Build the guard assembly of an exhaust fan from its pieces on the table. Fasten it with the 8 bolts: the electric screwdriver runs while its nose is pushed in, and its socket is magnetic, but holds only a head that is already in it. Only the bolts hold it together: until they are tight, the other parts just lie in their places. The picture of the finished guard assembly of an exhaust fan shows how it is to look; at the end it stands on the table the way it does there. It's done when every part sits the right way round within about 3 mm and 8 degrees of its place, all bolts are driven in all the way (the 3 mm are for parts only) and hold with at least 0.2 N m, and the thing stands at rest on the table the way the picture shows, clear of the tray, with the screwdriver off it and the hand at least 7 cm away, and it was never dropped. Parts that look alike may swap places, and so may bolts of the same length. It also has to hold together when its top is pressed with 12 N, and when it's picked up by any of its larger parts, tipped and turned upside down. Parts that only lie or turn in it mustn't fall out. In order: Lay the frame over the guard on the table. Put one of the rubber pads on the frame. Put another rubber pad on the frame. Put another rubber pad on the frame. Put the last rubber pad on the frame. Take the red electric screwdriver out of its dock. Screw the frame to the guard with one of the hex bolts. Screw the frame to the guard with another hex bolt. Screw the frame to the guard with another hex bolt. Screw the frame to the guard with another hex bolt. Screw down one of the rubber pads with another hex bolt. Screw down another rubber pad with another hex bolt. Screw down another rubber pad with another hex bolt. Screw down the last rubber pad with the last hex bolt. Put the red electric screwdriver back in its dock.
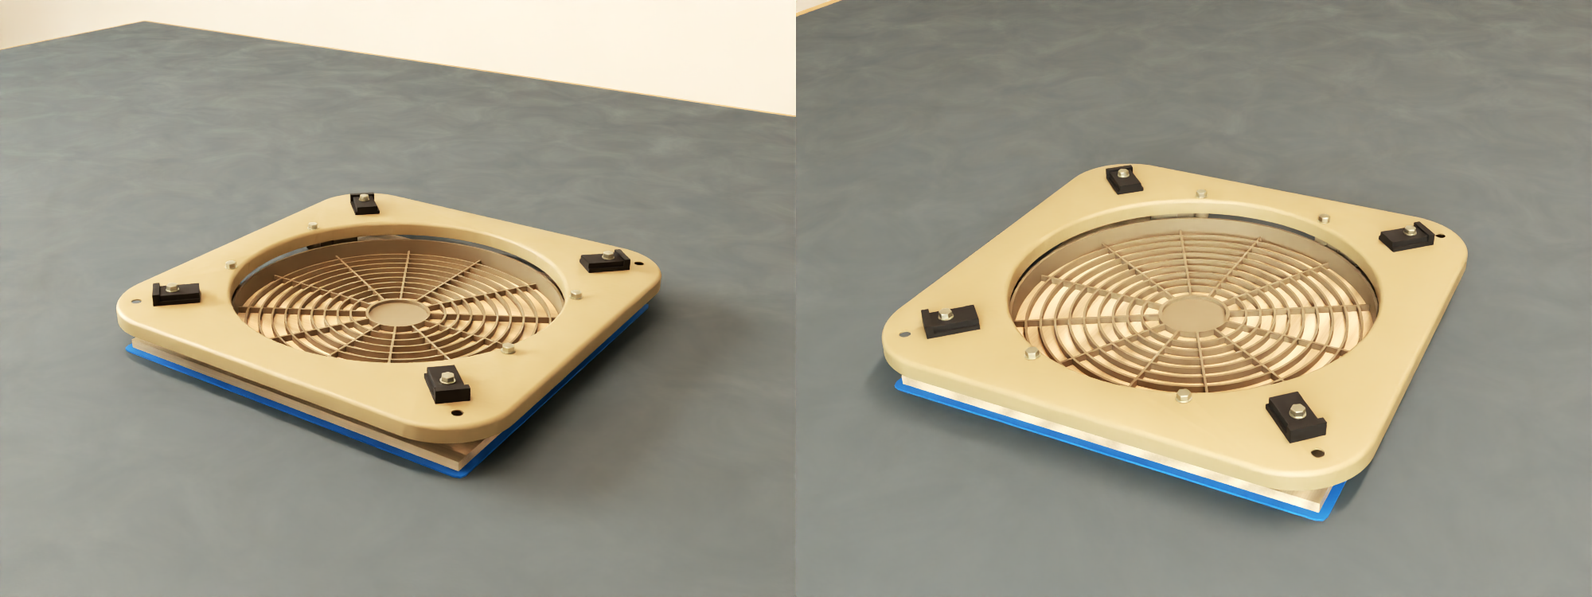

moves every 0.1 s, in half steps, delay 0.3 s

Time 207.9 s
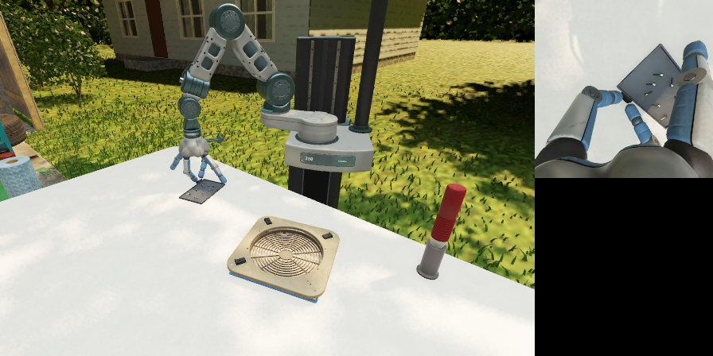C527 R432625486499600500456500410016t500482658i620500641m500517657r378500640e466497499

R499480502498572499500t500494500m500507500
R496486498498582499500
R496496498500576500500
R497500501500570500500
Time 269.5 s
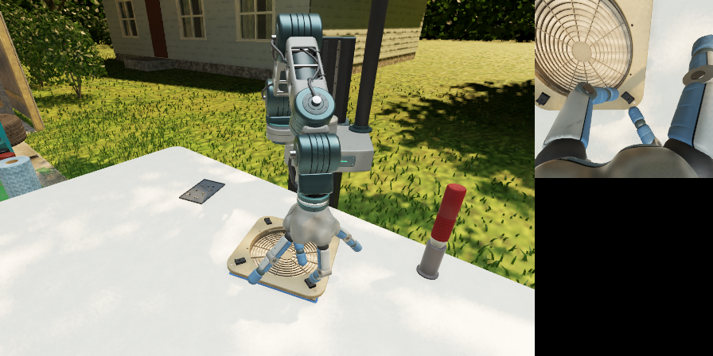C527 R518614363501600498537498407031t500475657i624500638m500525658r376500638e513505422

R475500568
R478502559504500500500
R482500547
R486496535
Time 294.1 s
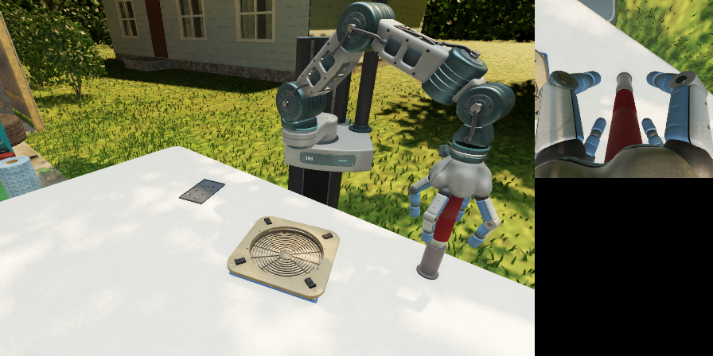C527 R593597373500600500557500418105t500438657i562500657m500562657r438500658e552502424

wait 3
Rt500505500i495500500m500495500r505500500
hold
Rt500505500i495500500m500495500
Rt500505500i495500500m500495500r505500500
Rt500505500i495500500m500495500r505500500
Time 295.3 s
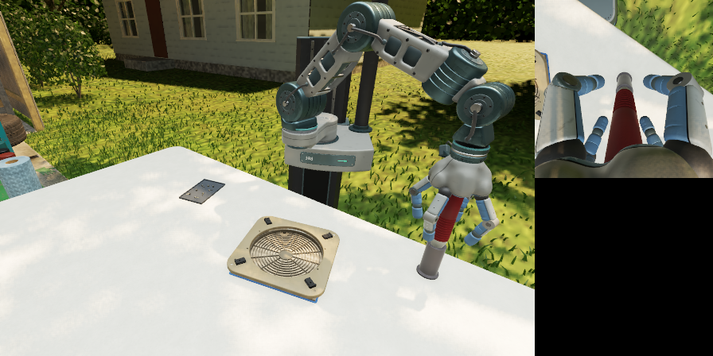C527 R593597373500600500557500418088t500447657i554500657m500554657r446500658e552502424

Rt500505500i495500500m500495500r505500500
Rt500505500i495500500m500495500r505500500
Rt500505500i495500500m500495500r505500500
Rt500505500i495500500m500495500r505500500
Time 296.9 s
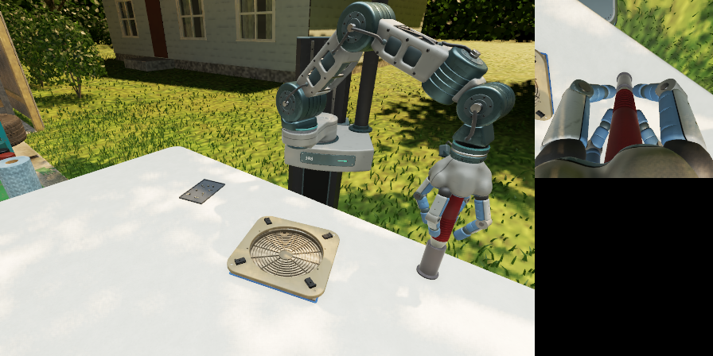C527 R593597373500600500557500418045t500470657i532500657m500534657r470500658e552502424

Rt500505500i495500500m500496500r501500499
Rt500505500i495500500m500496500r500500499
Rt500499500i499500500m500496500
Rt500509495i487500494m500487494r517500493
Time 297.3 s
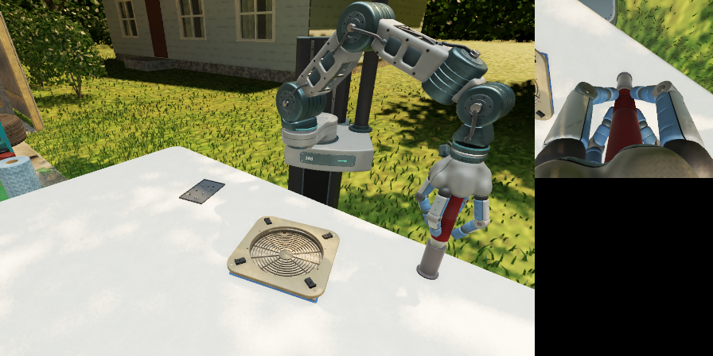C527 R593597373500600500557500418033t500477658i526500658m500529657r474500658e552502424

Rt500519490i473500485m500473486r532500484
Rt500527484i461500474m500461475r542500473
hold
Ri463500475m500463476
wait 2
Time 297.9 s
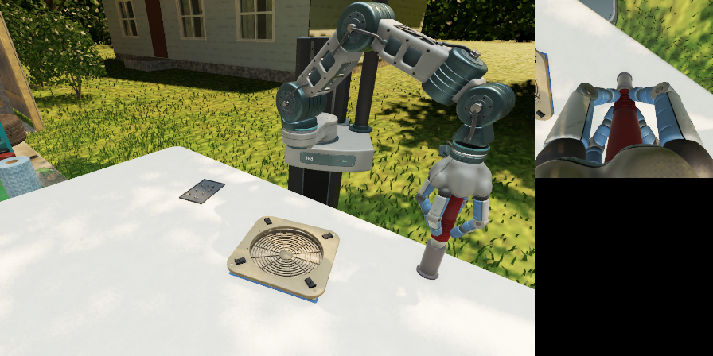C527 R593597373500600500557500418029t500479656i524500657m500526657r476500657e552502424

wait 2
R500494500
R500482500
R500464500
R500442500
R500432500
R500428500
R500428500r539500474
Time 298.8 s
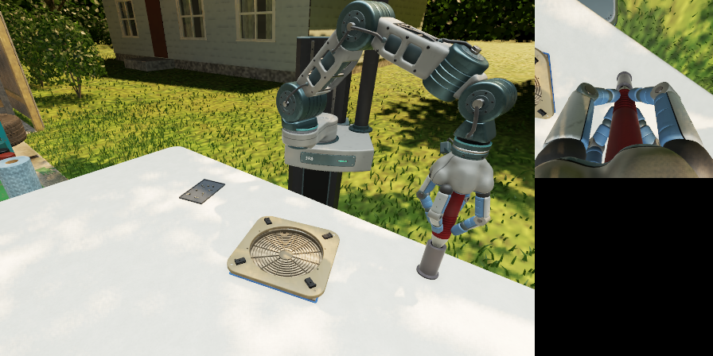C527 R593594373500600500557500418029t500479656i524500657m500526657r476500657e551501425

R500432500
R502438501
R500448500m499463476
R500460500m499463476
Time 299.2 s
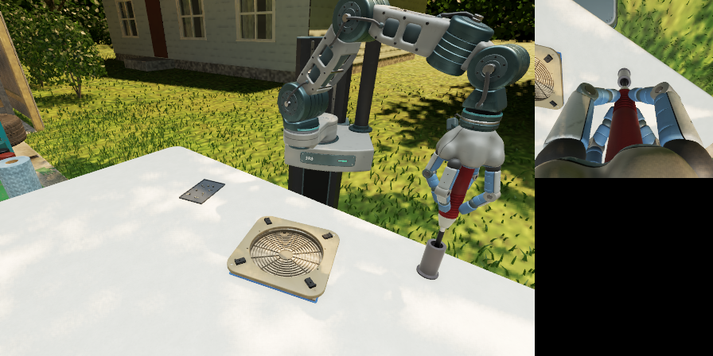C527 R593578373500600500557500418029t500479656i524500657m500526657r476500657e549496428

R497480501m499463476
R499492502m499463476
Rm499463476
Rm499463475
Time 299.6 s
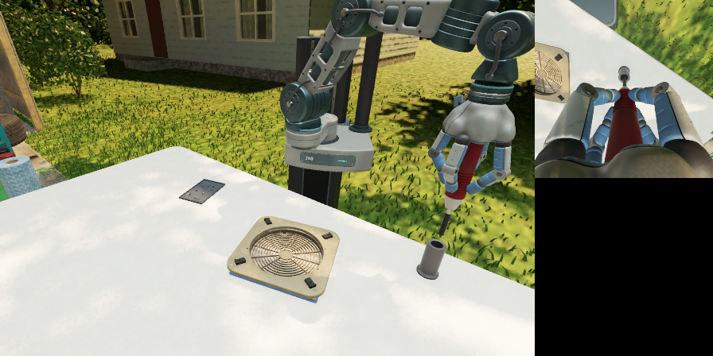C527 R593569373500600500557500418029t500479656i524500657m500526657r476500657e548494429

Rm499463475
Rm499463475
Rm499463476
Rm499463476
Rm499463476
Rm499463475
Ri463499475m499463475r539499474
Rt500524486i463499475m499463476
Ri463499475m499463476
Ri463499475m499463476
Ri463499475m499463476
Ri463499475m499463476
Ri463499475m499463476
Ri463499475m499463476r539499475
Ri463499475m499463476r539499475
Ri463499475m499463475r539499475
Ri463499475m499463475r539499475
Ri463499475m499463475r539499475
Ri463499475m499463475r539499475
Ri463499475m499462475r539499475
Ri463499475m499462475r539499475
Ri463499475m499462475r539499475
Ri463499475m499462475r539499475
Ri463499475m499462475r539499475
Ri463499475m499462475r539499475
Ri463499475m499462475r539499475
Ri463499475m499462475r539499475
Ri463499475m499462475r539499475
Ri463499475m498462475r539499475
R495496502i463499475m498462475r539499475
R479496509500506500500i462499475m498462475r539499475
R456496519500514500500i462499475m498462475r539499475
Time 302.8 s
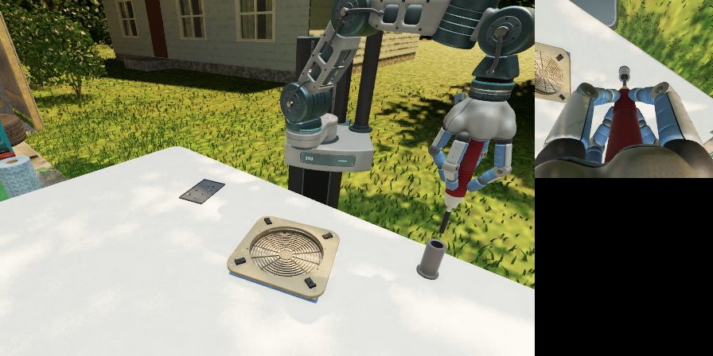C527 R593569373500600500557500418029t500479656i524500657m500526657r476500657e548494429

R431496531500522500500i462499474m498462475r539499475
R416494539500526500500i462499474m498462475r539499475
R409494542500528500500i462499474m498462474r539499474
R409492544500528500500i462499474m498462474r539499474
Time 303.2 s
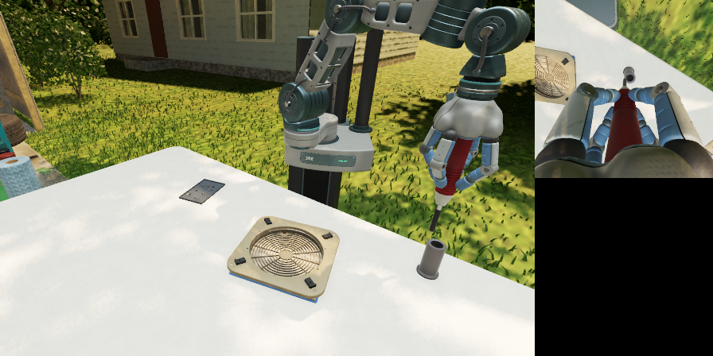C527 R585569376500600500550500413029t500479656i524500657m500526657r476500657e542491434

R409494544503528499500i462499474m498462474r539499474
R409496544503528499500i462499474m498462475r539499475
R405498542502528501500i462499474m498462475r539499475
R404498544500528500500i462499474m498462474r539499474
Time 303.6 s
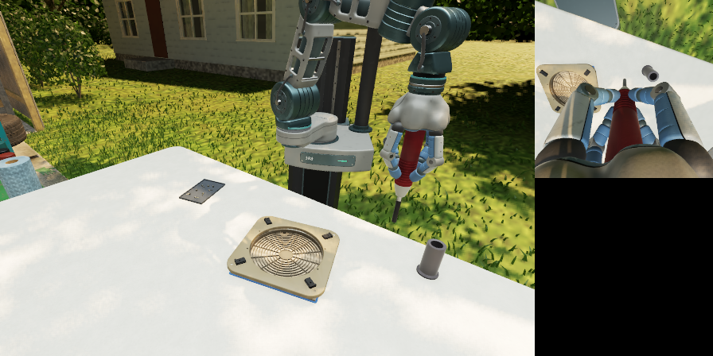C527 R566568385500600500531500405028t500479656i524500657m500526657r476500657e528487445

R404498544500528500500i462499474m498462474r539499474
R405498542502530501500i462499474m498462474r539498474
R409498544502530501500i462498475m498462475r539498475
R410498545502528501500i462498474m498462474r539498475
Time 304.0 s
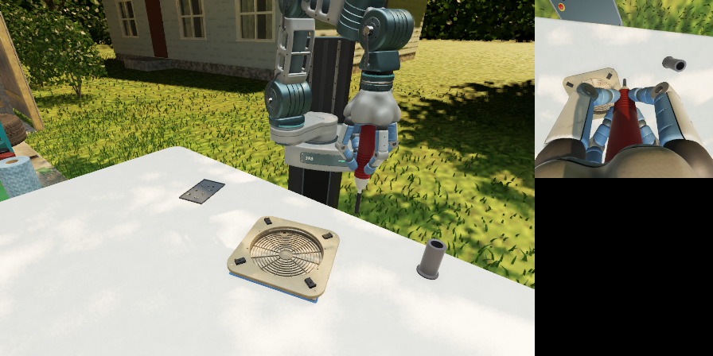C527 R546568394500600499511499401028t500479656i524500657m500526657r476500657e516484458

R409498544502528501500i462498474m498462474r539498475
R409498542502528501500i462498474m498462474r539498475
R410498541500528500500i462498474m498462474r539498475e471500550
R410498541500528500500i462498474m498462474r539498475
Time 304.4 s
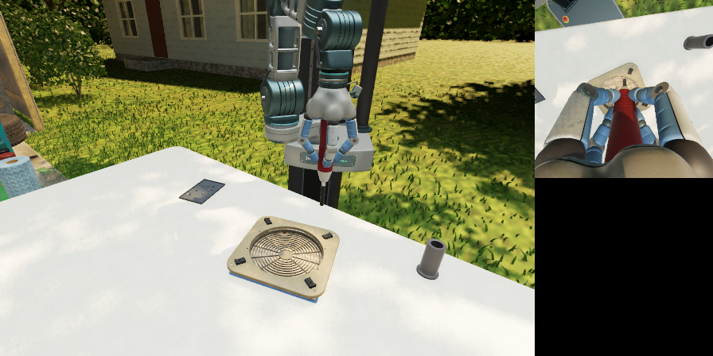C527 R527568403500600500490500400028t500479656i524500657m500526657r476500657e509483470

R409500544502530501500i462498474m498462474r539498475
R409500542501530503500i462498474m498462474r539498475
R409500544501528503500i462498474m498462474r539498475
R408500546500528500500i462498474m498462474r539498475
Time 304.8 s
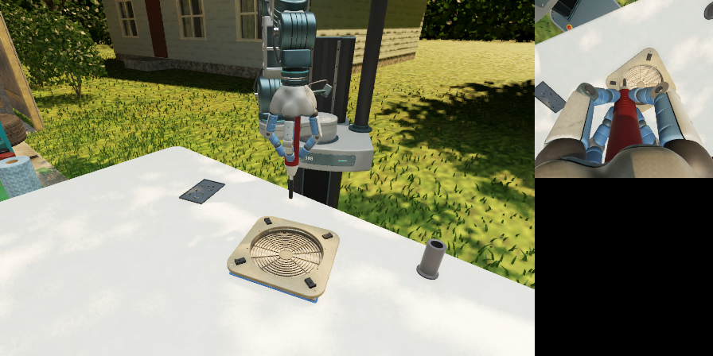C527 R510569411501600500473500404028t500479656i524500657m500526657r477500657e504483478

R410500550500528500500i462498474m498462474r539498475
R415498554500530500500i462498474m498462474r539498475
R427496565499530502500i462498474m498462474r539498475
R440496575501530503500i462498474m498462474r539498475
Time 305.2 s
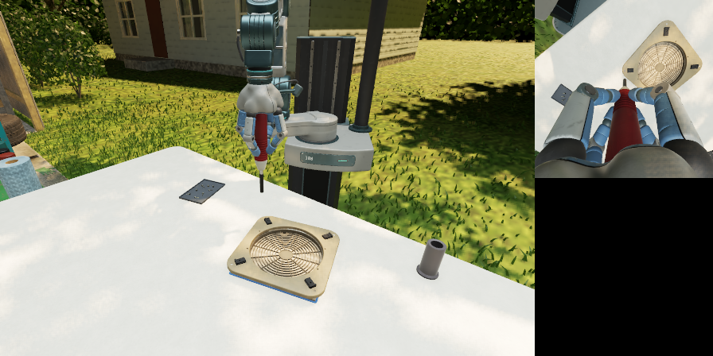C527 R489569421501600500451501413028t500479656i524500657m500526657r477500657e502483489

R453494584502530501500i462498474m498462474r539498475
R459494589502530501500i462498474m498462474r539498475
R461496595500528500500i462498474m498462474r539498475
R464498597500528500500i462498474m498462474r539498475e522504561
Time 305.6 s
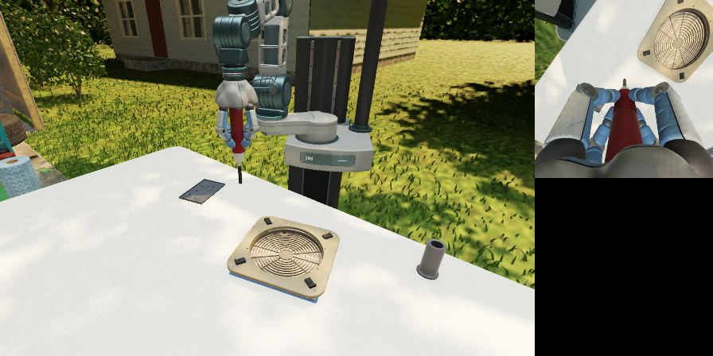C527 R477569434500600500435500424028t500479656i524500657m500526657r477500657e503483496

R464498597502528501500i462498474m498462474r539498475
R464496594502528501500i462498474m498462474r539498475
R465494592500528500500i462498474m498462474r539498475
R466494593500530500500i462498474m498462474r539498475
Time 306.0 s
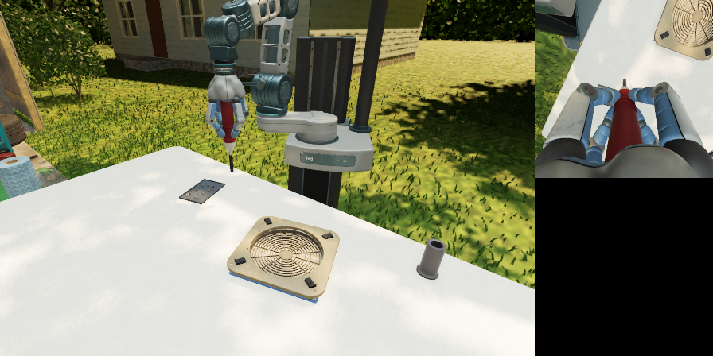C527 R467569456500600500419500441028t500479656i524500657m500526657r477500657e509484512

R465494595502530501500i462498474m498462474r539498475
R464496594502528501500i463498474m498462474r539498475
R461498595502528501500i463498474m498462474r539498475
R460498592502528501500t499523487i463498474m498462474r539498475
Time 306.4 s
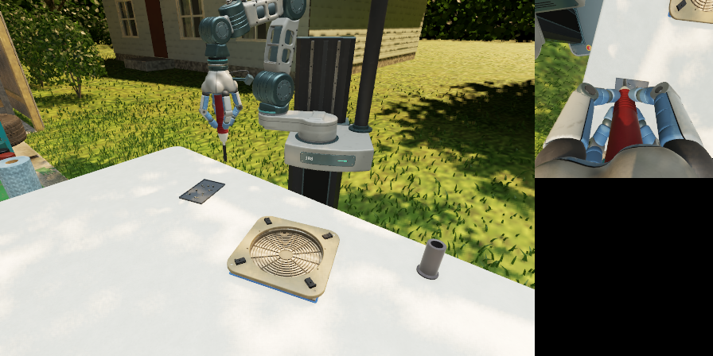C527 R461568473501600499410500457028t500479656i524500657m500526657r477500657e514485517

R465498583502526501500i463498474m498462474r539498474
R470498573502524501500i463498474m498462474r539498474
R478498559502518501500i463498475m498462475r539498475
R484500543500514500500i463498475m498462475r539498475
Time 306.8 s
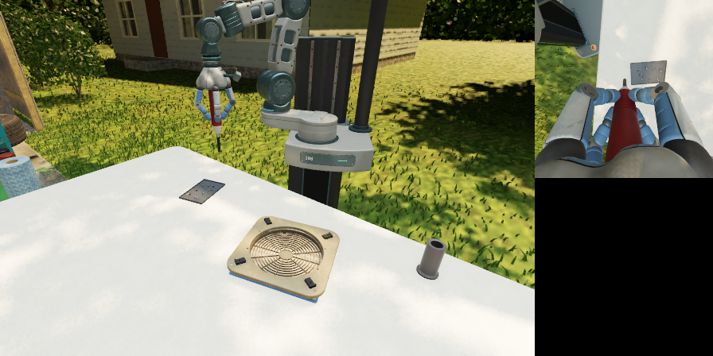C527 R453568493501600500403501476028t500479656i524500657m500526657r477500657e517484519

R492500523i463498474m498462474r539498474
Ri463498474m498462474r539498474
R500496500i463498474m498462474r539498474
Ri463498475m497462474r539498475
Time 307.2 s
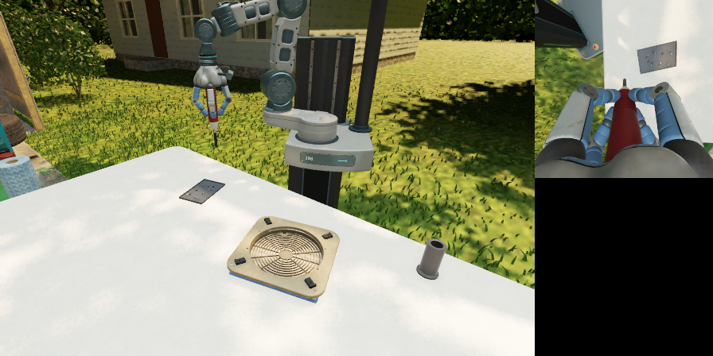C527 R449569504501600500401501488028t500479656i524500657m500526657r477500657e516483519

Ri463498475m497462474r539498475
Ri463498474m497462474r539498474
R501498498i463498474m497462474r539498474 B500500503
R501498494i463498474m497462474r539498474 B500500509
R501498485502496501500i463498474m497462474r539498474 B500500519
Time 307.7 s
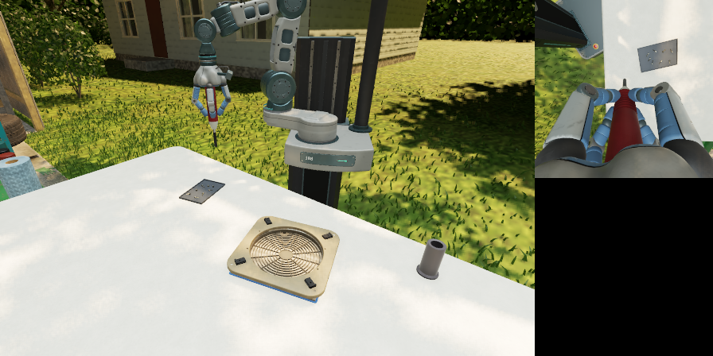C527 R448569505501600500401501488028t500479656i524500657m500526657r477500657e516483519

R503496477502492501500i463498474m497462474r539498474 B500500528
R503496472500492500500t499523487i463498474m497462474r539498474 B500500536
R505498473500492500500t499523487i463498474m497462474r539498474e494500503 B500500544
R504498475500492500500t499523487i463498474m497462474r539498474 B500500551
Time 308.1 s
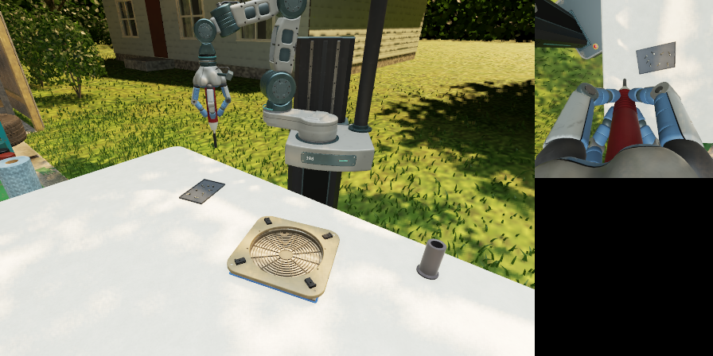C527 R449569499500600500402500483028t500479656i524500657m500526657r477500657e515484517

R505498478500494500500t499523487i463498474m497462474r539498474 B500500557
R507496479498494499500t499523487i463498474m497462474r539498474 B500500563
R509498480498494499500t499523487i463498474m497462474r539498474 B500500569
R509496482499494502500t499523487i463498474m497462474r539498474 B500500573
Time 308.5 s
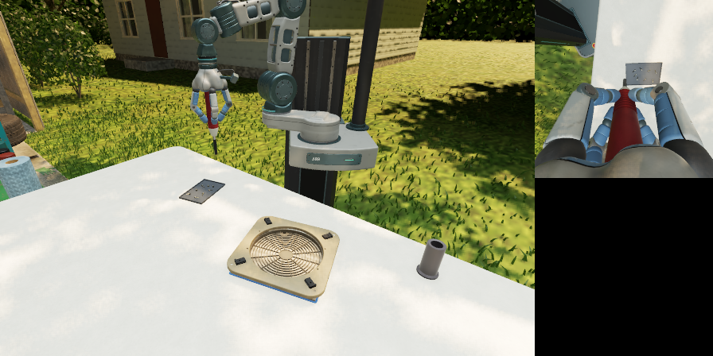C527 R453569481500600501407501464028t500479656i523500657m500526657r477500657e513483512

R508498484499494502500t499523487i463498475m497462474r539498474 B500500577
R507498488500496500500t499523487i463498475m497462474r539498474 B500500580
R506498492500496500500t499523487i463498475m497462474r539498474 B500500582
R506496494t499523487i463498475m497462474r539498474 B500500582
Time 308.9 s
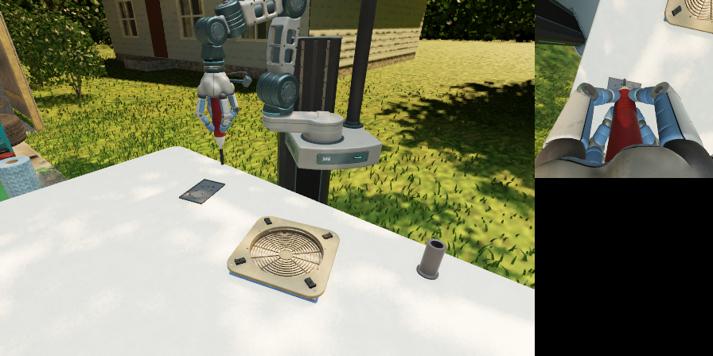C527 R464569458500600500419500441028t500479656i523500657m500526657r477500657e514484505

Rt499523487i463498475m497462474r539498474 B500500582
R503496499t499523487i463498475m497462474r539498474 B500500582
R500498500t499523487i463498475m497462474r539498474 B500500580
R499498502t499523487i463498475m497462474r539498474 B500500577
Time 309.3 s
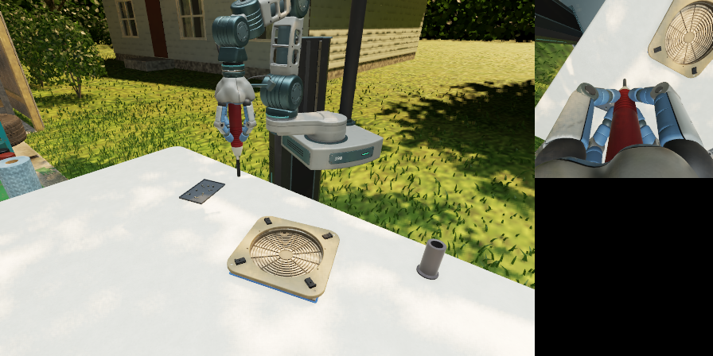C527 R480569438500600500438500422028t500479656i524500657m500526657r477500657e516484497

R495498504500502500500t499523487i463498475m497462474r539498474 B500500573
R490498506500504500500t499523487i463498475m497462474r539498474 B500500568
R487496507500504500500t499523487i463498475m497462474r539498474 B500500563
R486496506500504500500t499523487i463498475m497462474r539498474 B500500557
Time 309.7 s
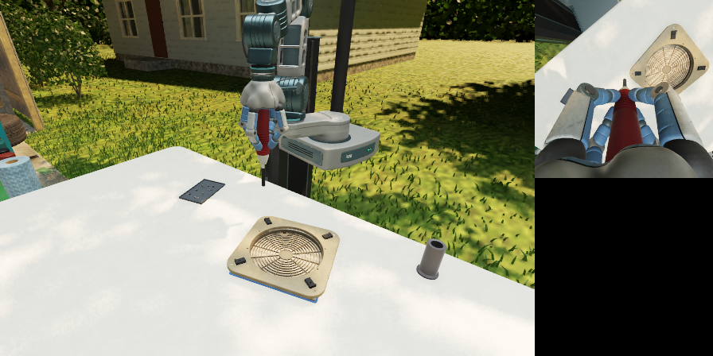C527 R497569426500600500455500411028t500479656i523500657m500526657r477500657e519484492

R485498508500506500500t499523487i463498475m497462474r540498474 B500500550
R482498508500506500500t499523487i463498475m497462474r540498474 B500500542
R477498508500506500500t499523487i463498475m497462474r540498474 B500500534
R476496507500508500500t499523487i463498475m497462474r540498474 B500500526
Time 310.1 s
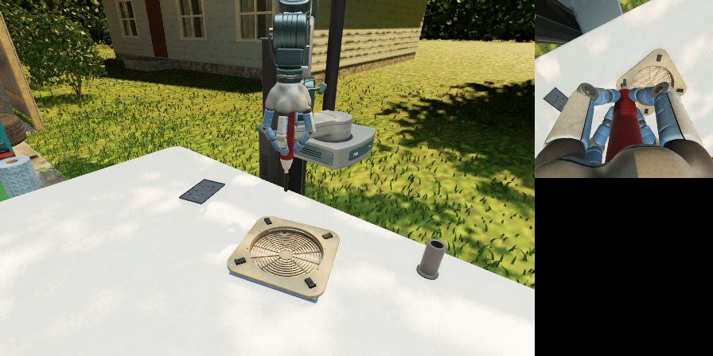C527 R512569419500600500471500404028t500479656i523500657m500526657r477500657e523484487

R475496509500508500500t499523487i463498475m497462474r539498474 B500500517
R475496509500508500500t499523487i463498475m497462474r539498474 B500500508
R475498509500508500500i463498475m497462474r540498474 B505500502
R478498507500508500500i463498475m497462474r540498474 B516500500
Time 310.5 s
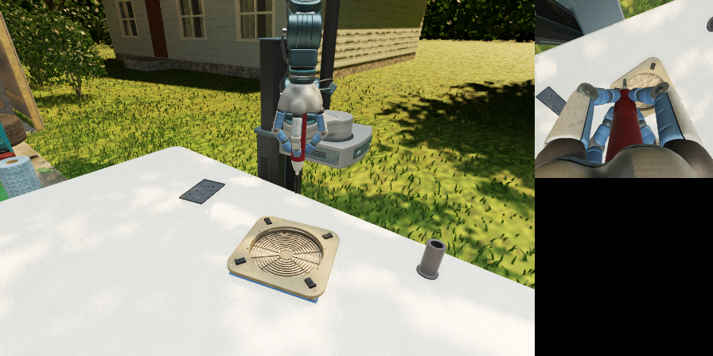C527 R517569417500600500477500403028t500479656i524500657m500526657r477500657e525483486

R489498503i463498475m497462474r540498474 B530500499
R497498501t499523487i463498474m497462473r539498474 B543500499
Ri463498475m497462474r539498474 B553500499
R500498500i463498475m497462474r540498474 B557500499
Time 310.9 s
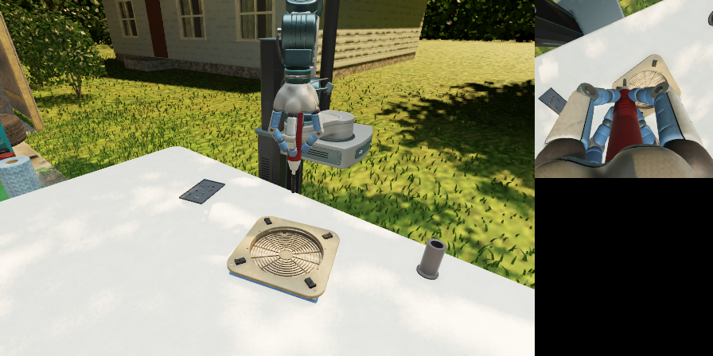C527 R517569416501600500472500404028t500479656i523500657m500526657r477500657e531483483

Ri463498475m497462474r540498474 B557500499
Ri463498475m497462474r540498474 B552500499
Ri463498475m497462474r539498474 B543500499
Ri463498475m497462474r539498474 B531500499
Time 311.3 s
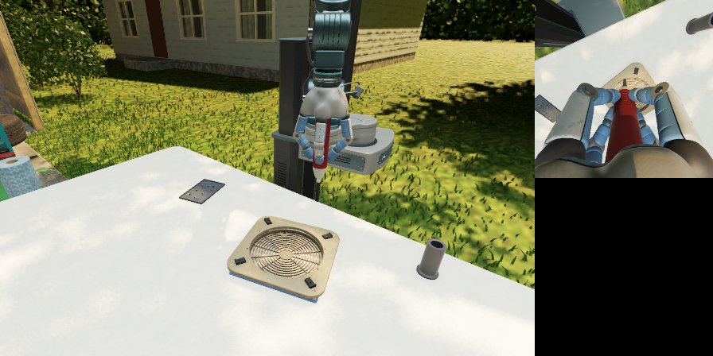C527 R535569403500600500472501404028t500479656i524500657m500526656r477500657e550483469

Rt499523488i463498475m497462474r540498474 B516500500
R496496503500502500500t499523488i463498475m497462474r540498474 B504500496
R491496504t499523488i463498475m497462474r540498474 B499500488
R483496507498506499500i463498475m497462474r540498474 B499500475
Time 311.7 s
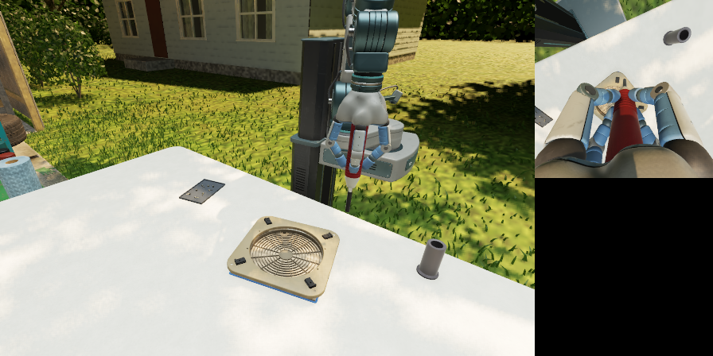C527 R549569393500600501472501404028t500479656i524500657m500526656r477500657e562483461

R475498509498508499500t499523487i463498475m497462474r540498474 B500500463
R468498517500510500500t499523487i463498475m497462474r540498474 B500500453
R468498517500510500500t499523487i463498475m497462474r540498474 B500500444
R474496515500510500500t499523487i463498475m497462473r539498474 B500500437
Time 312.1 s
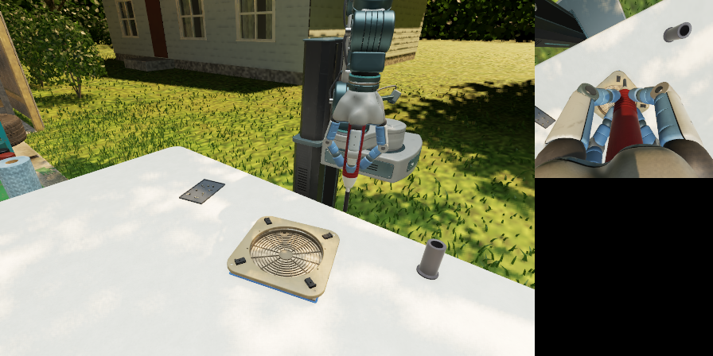C527 R542569396500600500464500407028t500479656i524500657m500526657r477500657e560483463

R478496516500508500500t499523487i463498475m497462473r539498474 B500500430
R483498516500506500500i463498475m497462474r540498474 B500500426
R486498513499506502500i463498475m497462474r540498474 B500500423
R490498510i463498475m497462474r540498474 B500500422
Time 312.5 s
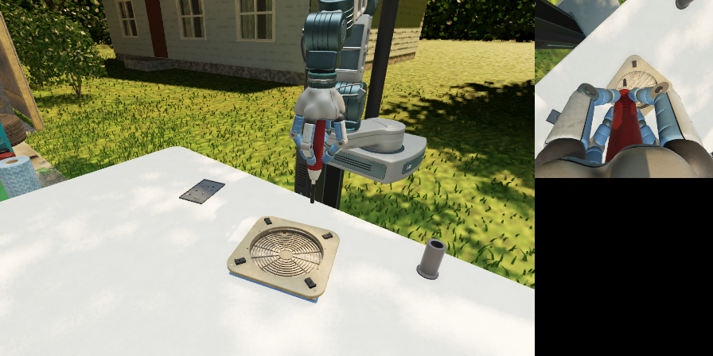C527 R524569406501600500445500416028t500479656i524500657m500526656r477500657e557483467

R494496506500502500500t499523487i463498475m497462473r539498474 B500500422
Rt499522487i463498475m497462473r539498474 B500500424
R504498497i463498475m497462474r540498474 B500500428
R506498492502498501500t499522488i463498475m497462474r540498474 B500500435
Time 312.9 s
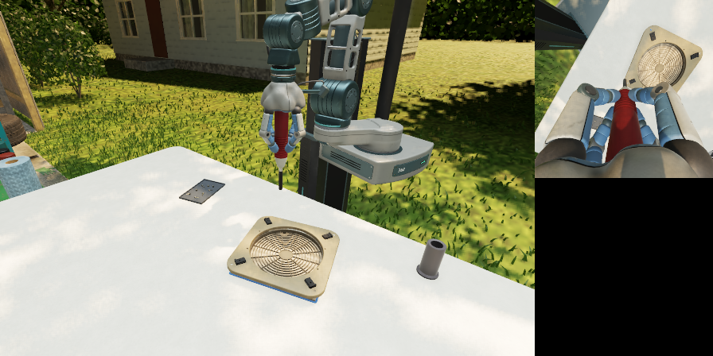C527 R505569425500600500425500434028t500479656i524500657m500526657r477500657e554483474

R508496486502496501500t499522488i463498475m497462474r540498474 B500500443
R509496480500494500500t499522487i463498475m497462473r539498474 B500500451
R509498478500492500500t499522487i463498475m497462473r539498474 B500500461
R511498474500492500500t499522488i463498475m497462474r540498474 B500500472
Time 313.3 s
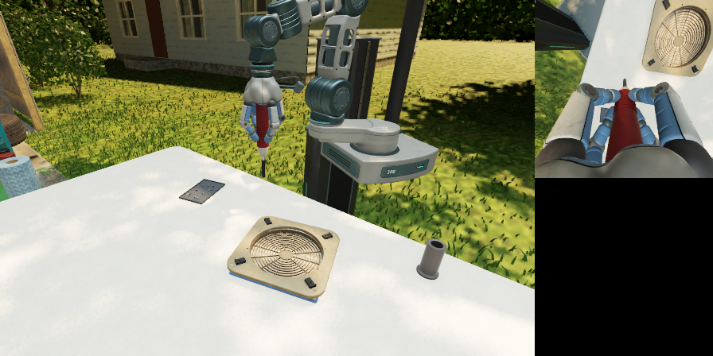C527 R493569444500600500412501453028t500479656i523500657m500526657r477500657e552483481

R514498469499490502500t499522488i463498475m496462474r540498474 B500500484
R515498467499490502500t499522488i463498475m496462474r540498474e497500501
R514496469500490500500t499522488i463498475m496462473r539498474
R510496476500492500500t499522488i463498475m496462473r539498474
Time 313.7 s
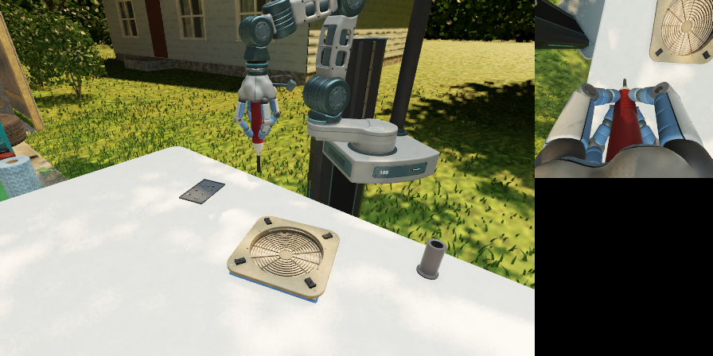C527 R491569449500600500409501458028t500479656i523500657m500526656r477500657e551483483

R506498485t499522488i463498475m496462473r540498474
R506498494t499522488i463498475m496462473r540498474
Rt499522488i463498475m496462473r540498474
Rt499522488i463498475m496462473r539498474
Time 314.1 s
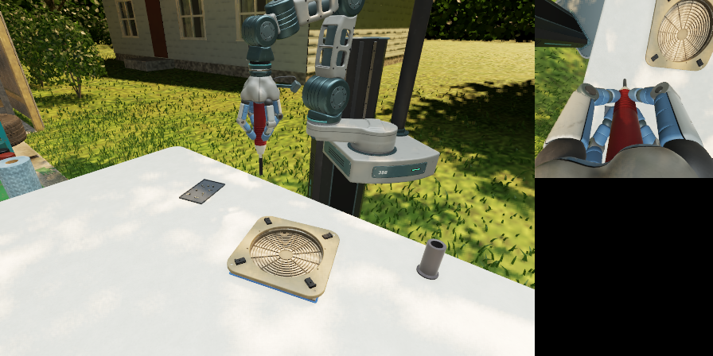C527 R493569444500600500412500453028t500479656i523500657m500526656r477500657e551483483

Rt499522488i463498475m496462473r539498474
Rt499522488i463498475m496462473r540498474
Rt499522488i463498475m496462473r540498474
Rt499522488i463498475m496462473r540498474
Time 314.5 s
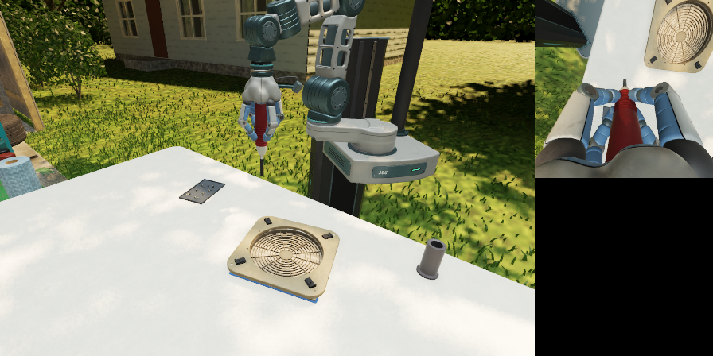C527 R494569443500600500412500452028t500479656i523500657m500526656r477500657e551483483

Rt499522488i463498475m496462473r539498474
Rt499522488i463498475m496462473r539498474
R488502510500506500500t499522488i463498475m496462473r540498474
R471508521500514500500t499522488i463498475m496462473r540498474
R450514535500524500500t499522488i463498475m496462473r540498474
R434518547500532500500t499522488i463498475m496462473r539498474
R425520551500538500500t499522488i463498475m496462473r539498474
R421520551500538500500t499522488i464498475m496462473r540498474
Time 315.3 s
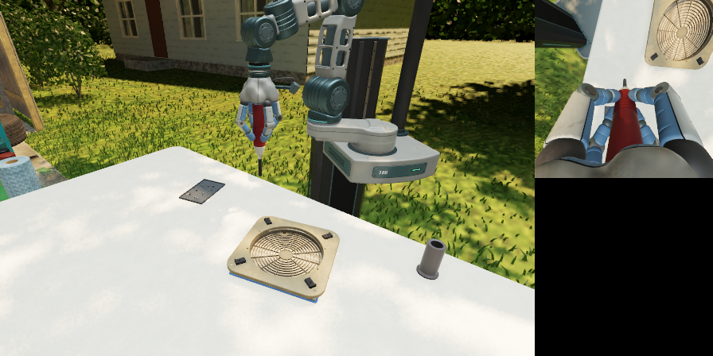C527 R491570445500600500410500456028t500479656i523500657m500526656r477500657e549483482

R417520549502538501500t499522488i464498475m496462473r540498474
R415522550501538503500t499522488i464498475m496462473r540498474
R415522554501540503500t499522488i464498475m496462473r540498474
R414520559502540501500t499522488i464498475m496462473r540498474
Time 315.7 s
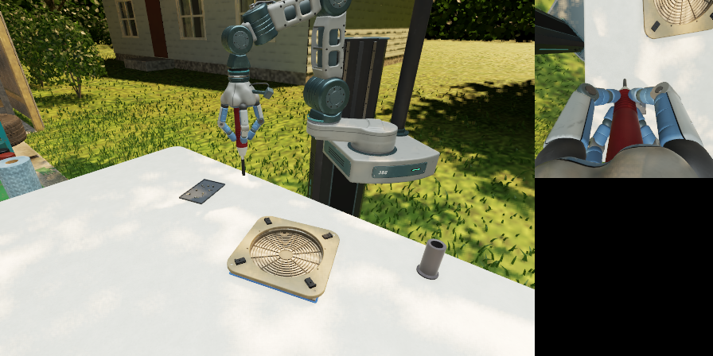C527 R476574455501600500402501480028t500479656i524500657m500526656r477500657e539483478

R414518559502538501500t499522488i464498475m496462473r540498474
R415516554501538503500t499522488i464498475m496462473r539498474
R418516552501538503500t499522488i464498475m496462473r540498474
R423518547501536503500t499522488i464498475m496462473r540498474
